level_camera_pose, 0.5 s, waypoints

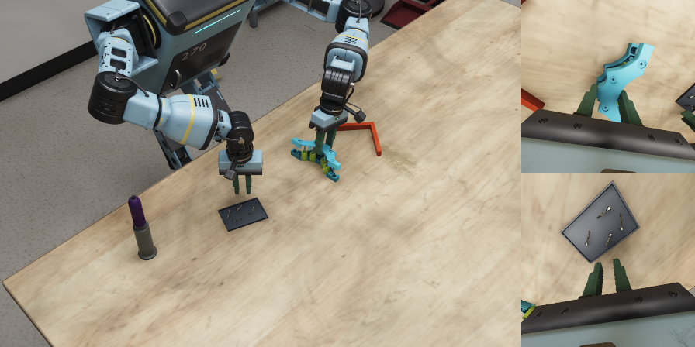R -93 1211 1167, 0 100 0, -100 0 3, 20. L 133 1198 1310, -15 98 -15, -68 -21 -70, 37. Base. Camera 1251, -3 70 71, 100 4 0
R477803542500600500400500503020 L533800578485598485432479430037 B500500500

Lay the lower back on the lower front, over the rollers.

L534800578485598485432479430000
